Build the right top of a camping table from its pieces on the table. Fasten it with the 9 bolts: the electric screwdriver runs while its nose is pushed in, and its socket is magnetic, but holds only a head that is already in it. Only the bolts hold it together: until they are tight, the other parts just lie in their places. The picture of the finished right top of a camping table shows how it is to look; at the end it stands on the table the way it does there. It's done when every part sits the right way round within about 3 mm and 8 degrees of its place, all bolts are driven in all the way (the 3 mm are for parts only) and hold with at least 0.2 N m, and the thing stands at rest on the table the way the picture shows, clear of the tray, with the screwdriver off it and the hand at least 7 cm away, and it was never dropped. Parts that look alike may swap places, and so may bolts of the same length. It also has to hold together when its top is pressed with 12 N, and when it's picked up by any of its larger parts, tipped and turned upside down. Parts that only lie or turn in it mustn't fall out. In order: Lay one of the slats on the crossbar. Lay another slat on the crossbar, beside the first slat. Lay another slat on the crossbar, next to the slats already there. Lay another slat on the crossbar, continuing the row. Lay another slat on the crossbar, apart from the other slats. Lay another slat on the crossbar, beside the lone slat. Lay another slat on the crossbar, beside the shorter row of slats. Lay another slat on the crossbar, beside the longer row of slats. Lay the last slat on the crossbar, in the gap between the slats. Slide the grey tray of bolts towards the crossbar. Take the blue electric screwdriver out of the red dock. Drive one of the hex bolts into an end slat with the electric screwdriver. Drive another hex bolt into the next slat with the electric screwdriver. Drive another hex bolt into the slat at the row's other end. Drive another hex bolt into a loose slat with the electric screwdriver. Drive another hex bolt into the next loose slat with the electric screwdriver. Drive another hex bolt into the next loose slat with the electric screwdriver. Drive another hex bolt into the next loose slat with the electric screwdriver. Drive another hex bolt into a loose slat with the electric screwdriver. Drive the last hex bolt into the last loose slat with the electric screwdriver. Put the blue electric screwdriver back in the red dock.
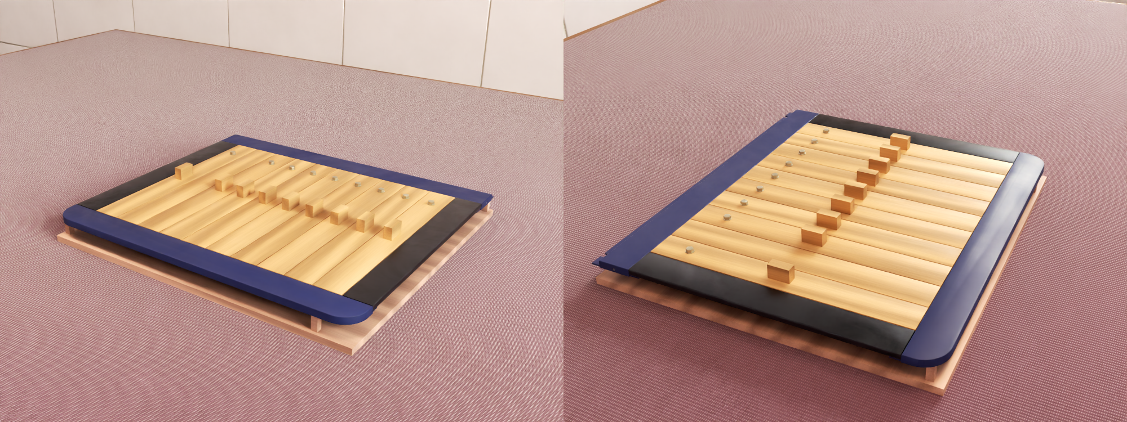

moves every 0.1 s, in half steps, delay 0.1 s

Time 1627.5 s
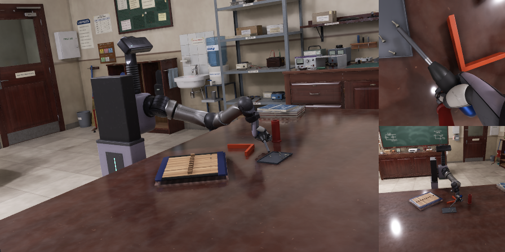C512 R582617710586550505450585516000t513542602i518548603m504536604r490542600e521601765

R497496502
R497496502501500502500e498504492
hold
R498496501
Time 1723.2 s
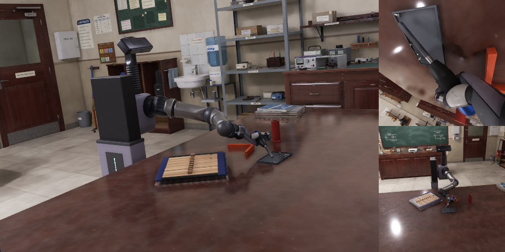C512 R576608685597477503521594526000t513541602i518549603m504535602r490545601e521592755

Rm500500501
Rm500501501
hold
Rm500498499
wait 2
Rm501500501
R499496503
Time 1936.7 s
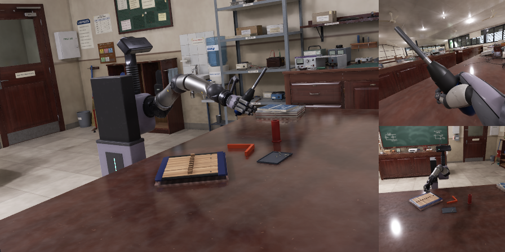C512 R555566625584547473476488404000t513541602i518548603m503535603r490546601e485543723

R538534554542496469500
R539536559543496470500m501499499
R540538560543496470500m500497498
R541538562542496473500m500496498
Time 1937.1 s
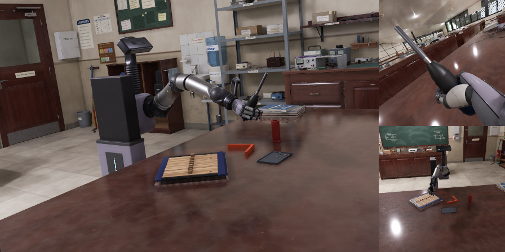C512 R560571632591537483478512403000t513541602i518548603m504536603r490546601e484542723

R539538563542496473500t499509496
R540538565545498474500m501500500
R538536566545498474500m500501501
R536534569546498476500m501500500
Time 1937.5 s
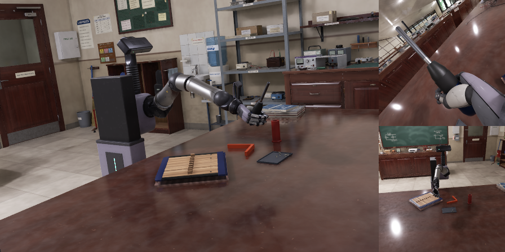C512 R567577642596525493483538409000t513541602i518548603m503535603r490546601e483542723

R535534572544500477500m500496498
R534534575545500478500t499508497
R534534575546500480500
R534534575547500482500m500500501
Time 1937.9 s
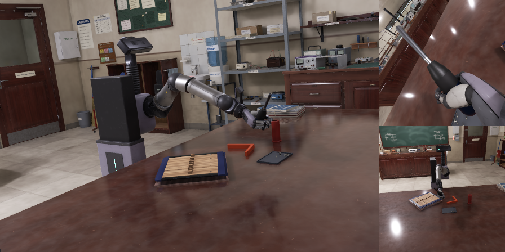C512 R573583652599513498490562422000t513541602i518548603m503535603r490546601e482542723

R532534576548502484500m500501501
R531534581548502484500
R529534585549504485500m501499499
R527532586550504487500m501498499
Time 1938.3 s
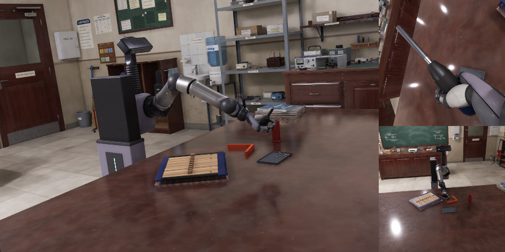C512 R579589664600502499497581441000t513541602i518548603m503536604r490546601e482542722

R522532586549504488500
R522530586550502490500m500496498
R522528586550502490500m500495497
R523526588550502490500m500497498
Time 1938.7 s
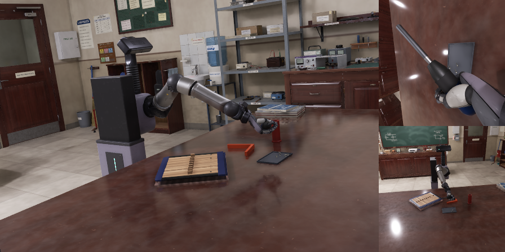C512 R583595677600495496503594466000t513541602i518548603m504536603r490546601e481543722

R523526591550502490500m500499499
R521528592551502492500t499509496m500497498
R520528590551504492500m501500500
R518532587548504491500
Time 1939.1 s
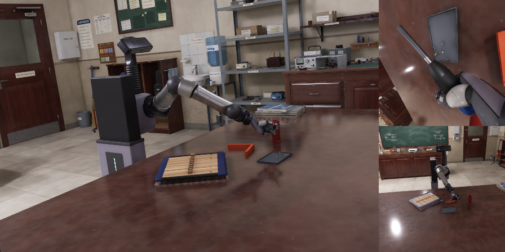C512 R587600691599491493509599494000t513541602i518548603m503535603r490546601e481545720

R517536581543502491500t500508497
R513540562534502494500m500496498
R506542538520500498500t499508497m500495497
R502532520m500496498
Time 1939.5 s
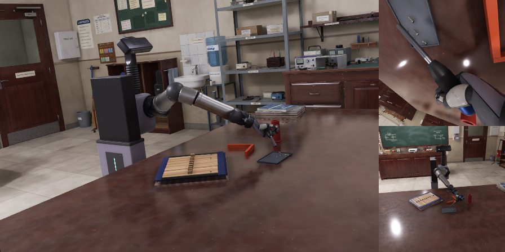C512 R589606703599488488514597519000t513541602i518548603m504536603r490546601e479554716

R501520509m500499500
hold
Rm501500500
hold
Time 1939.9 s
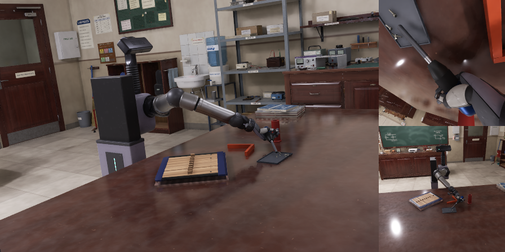C512 R590611705599488488514596523000t513541602i518548603m503536603r490546601e479559714

Rm501499499
Rm500496498
Rm500495497
Rm500496498
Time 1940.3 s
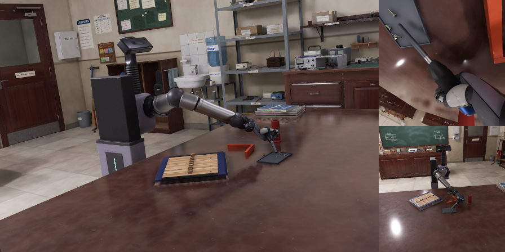C512 R590611705599488488514596523000t513541602i518548603m504536603r490546601e479559714

Rm500499500
Rt499509496m500497498
Rm500498499
Rm501499500
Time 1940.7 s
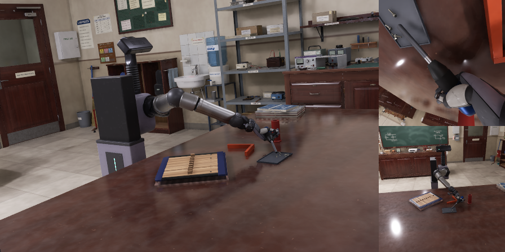C512 R590611705599488488514596523000t513541602i518548603m503536603r490546601e480559714

Rm500500501
Rm501499500
Rm500496498
Rt499508497
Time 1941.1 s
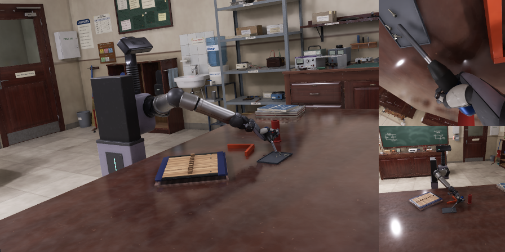C512 R590611705599488488514596523000t513541602i518548603m504536604r490546601e479559714

hold
Rm501500500
hold
hold
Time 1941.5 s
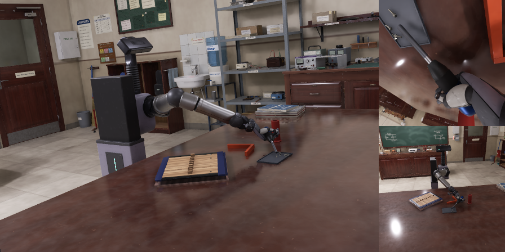C512 R590611705599488488514596522000t513541602i518548603m504536604r490546601e479559714

Rm500496498
Rm500495497
Rm501496498
Rt499509496m501499499
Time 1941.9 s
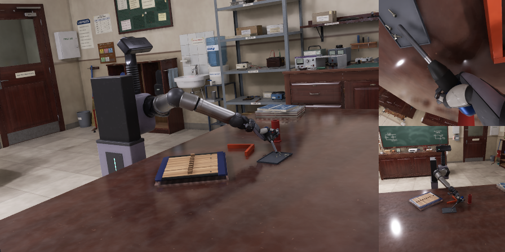C512 R590611705599488488514596523000t513541602i518548603m504536603r490546601e479559714

Rm500494496
Ri500494498m499492494
Rm500495497
Rm500499500
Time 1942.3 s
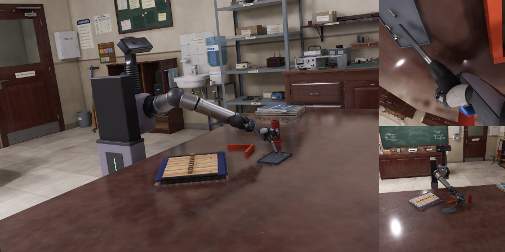C512 R590611705599488488514596523000t513541602i518548603m504534601r490546601e479559714

hold
Rm500500501
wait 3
Rm500498499
hold
Rm500499500
Rt499508497i499493498m500501501
hold
hold
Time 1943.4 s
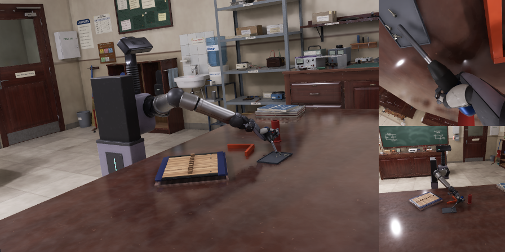C512 R590611705599488488514596523000t513541602i519548603m503535603r490546601e479559714

Rm500499499
Ri499493497
hold
Rm500500501
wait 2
Rm501499500
Rm501499499
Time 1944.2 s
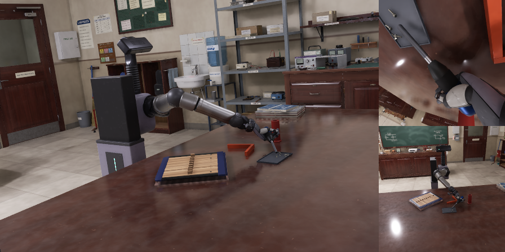C512 R590611705599488488514596523000t513541602i518548603m503536603r490546601e479559714

Rm501498499
Rm500496498
Rm500495497
Rm500496498
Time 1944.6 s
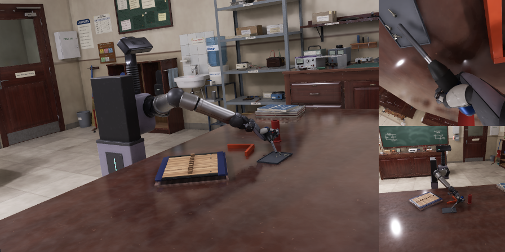C512 R590611705599488488514596523000t513541602i518548603m504535603r490546601e479559714

Rm500499499
Rt499509496m500497498
hold
Rm500499500
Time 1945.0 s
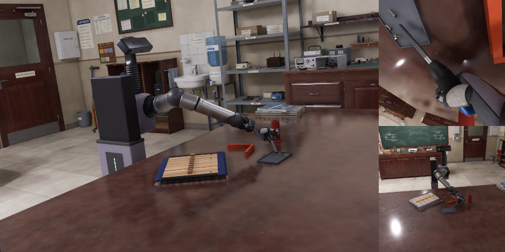C512 R590611705599488488514596523000t513541602i518548603m503536603r490546601e479559714

Rm500500501
hold
Rm501499500
Rm501498499
Rt499508497m501497498
Rm500495497
Rm500494497
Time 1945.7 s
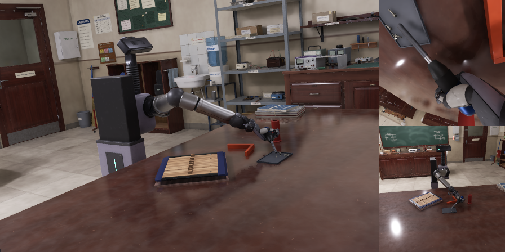C512 R590611705599488488514596523000t514541602i518548603m504536603r490546601e479559714

Rt498509496m500494496
Rm500495497
Rm500499499
Rm500501501
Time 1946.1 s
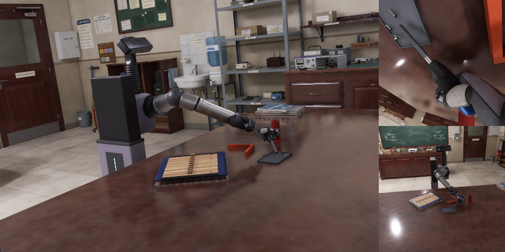C512 R590611705599488488514596523000t513541602i518548603m504535602r490546601e479559714

hold
Rm500499500
Rm500498499
hold
Rm500499500
Rm500500501
hold
Rm501500500
Rm501499499
Rm501498499
Rm500496498
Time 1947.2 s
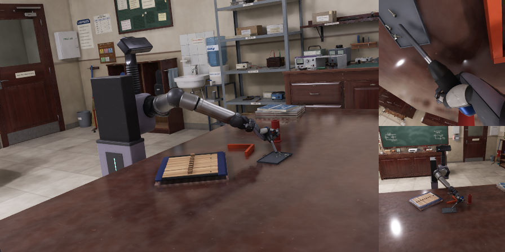C512 R590611705599488488514596523000t513541602i518548603m504536603r490546601e479559714

R496500500498500501500m500495497
R491506496496500500500
R489510493494500501500m500499500
R491512496m500497499
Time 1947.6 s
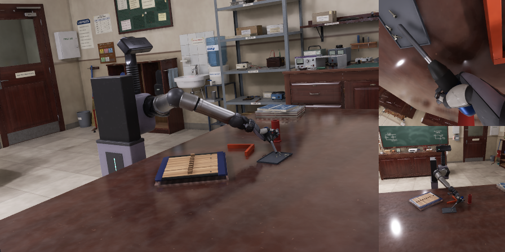C512 R590611705599488488514597522000t513541602i518548603m504535603r490546601e479559714

R495512499m500497498
R497510499m500499499
R499506498m500501501
hold
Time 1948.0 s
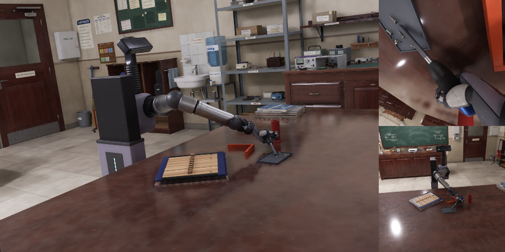C512 R589614704599488488514597520000t513541602i518548603m503535602r490546601e478562713

R498500501498500501500m501500500
Rm501498499
Rm501497498
Rm500495497
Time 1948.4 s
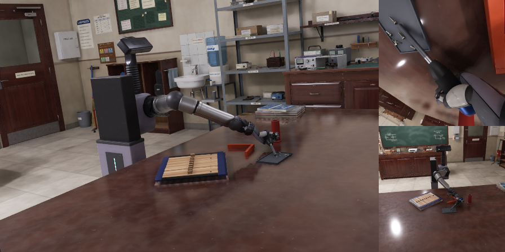C512 R589614703599488488514597520000t513541602i518548603m504536603r490546601e478562713

hold
Rm500493496
Rm500494496
Rm500496497
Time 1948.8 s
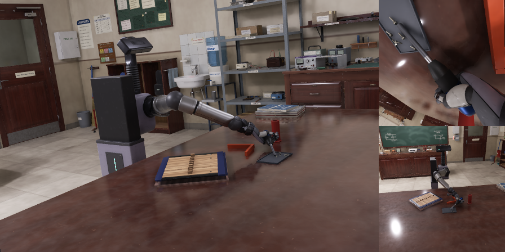C512 R589614703599488488514597520000t514541602i518548603m504534602r490546601e478562713

Rm500499500
Rm500501501
hold
hold
Rm500499500
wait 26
Rm500500501
hold
hold
Rm500499499
hold
hold
Rm500500501
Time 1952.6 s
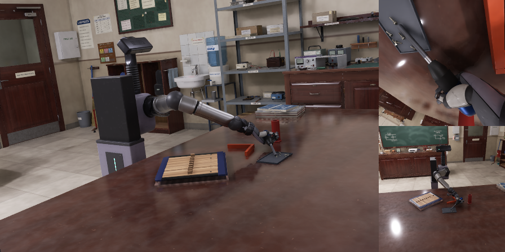C512 R589614703599488488514597520000t513541602i518548603m503535603r490546601e478562713

hold
hold
Rm500499500
Rm500499499
hold
hold
Rm500500501
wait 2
Rm501499500
Rm501499499
Rm501498499
R499502503m500496498
Rm500495497
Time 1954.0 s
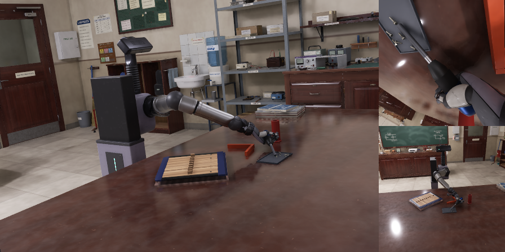C512 R589614703599488488514597520000t514541602i518548603m504536603r490546601e478562713

R500502504
Rm500499499
Rm500498499
R498498504
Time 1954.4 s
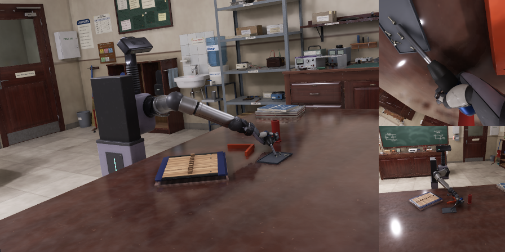C512 R589615703599488488514597519000t513541602i518548603m504535603r490546601e478563713

Rm500499500
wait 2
Rm501500500
hold
Rm501499499
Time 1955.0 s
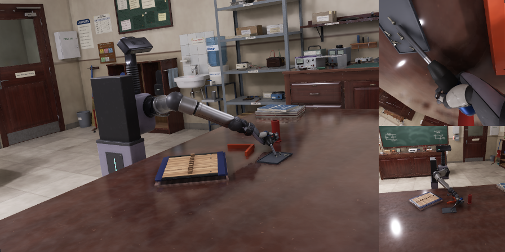C512 R589615703599488488514597519000t513541602i518548603m504536603r490546601e478563712

Rm500496498
Rm500495497
R499498503500500500500m500496498
Rm500499500
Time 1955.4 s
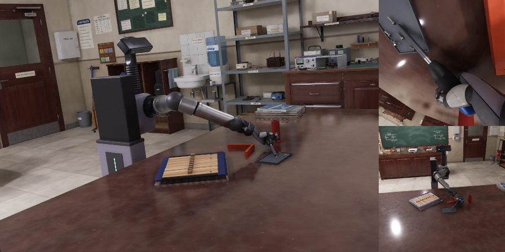C512 R589615703599488488514597519000t513541602i518548603m504535602r490546601e478563712

Rm500497499
Rm500496498
Rm500499499
hold
hold
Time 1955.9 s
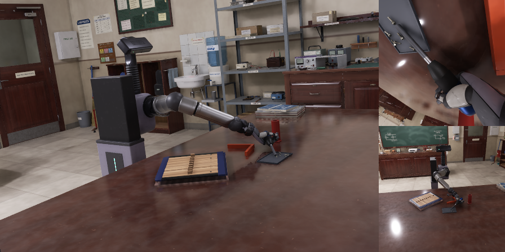C512 R589615703599488488514597519000t513541602i518548603m504535603r490546601e478563712

Rm500499500
Rt500508497
Rm501500501
hold
Rm501499500
Rm500496497
Rm500495497
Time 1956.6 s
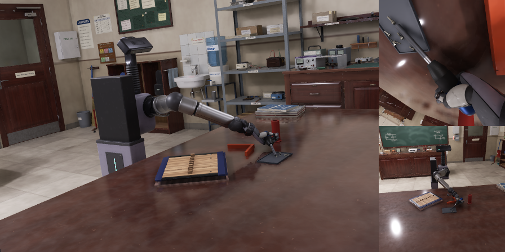C512 R589615703599488488514597519000t514541602i518548603m504536604r490546601e478563712

Rm500496498
Rm500499500
Rm500497499
hold
Rm500499500
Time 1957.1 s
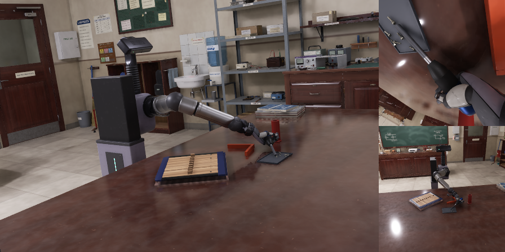C512 R589615703599488488514597519000t513541602i518548603m503535603r490546601e478563712

Rm501500500
hold
Rm501498499
Rm500496498
Rm500495497
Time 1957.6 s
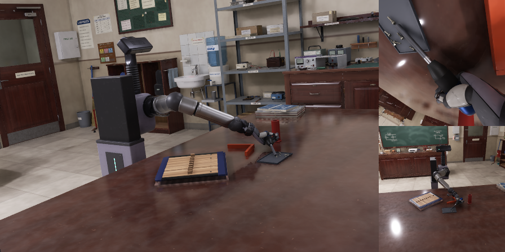C512 R589615703599488488514597519000t514541602i518548603m504536603r490546601e478563712

hold
Rm500499500
Rm500497498
hold
